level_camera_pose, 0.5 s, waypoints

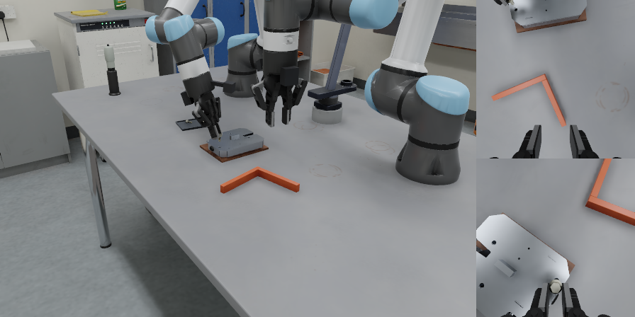R -66 417 1045, 30 94 -14, -35 -2 -94, 14. L 90 326 903, 0 100 0, 92 0 40, 31. Camera 498, 0 44 90, 100 1 0
R483604511530594486465498406014 L522582476500600500592500540031

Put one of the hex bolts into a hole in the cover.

R483607511530594486464497407000 L522582476500600500592500540032
